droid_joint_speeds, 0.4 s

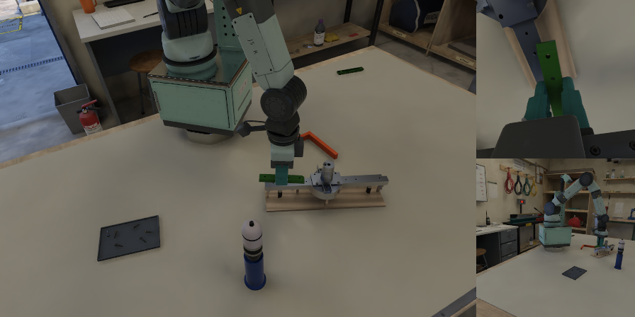R joints -40 46 15 115 -28 23 -25, 265 312 102, 0 1 -100, 98 21 0, 18. Camera 799 422 670, -68 -28 -68, -32 94 -7

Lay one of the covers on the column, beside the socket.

[-0.14, 0.08, -0.01, -0.02, -0.10, -0.04, -0.03, 0.86]
